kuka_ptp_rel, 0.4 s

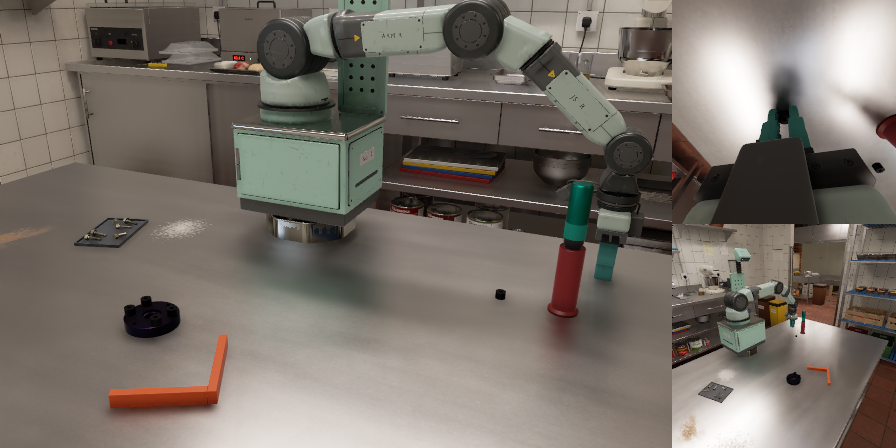R joints -88 77 6 56 -8 48 4, -3 597 14, 0 -1 -100, 100 0 0, 16. Camera 1084 568 480, -84 -40 -36, -42 91 0

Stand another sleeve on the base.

PTP_REL {A1 -0.04, A2 -2.45, A3 -0.05, A4 3.78, A5 -0.01, A6 -1.32, A7 0.40}
GRIP(0.2)
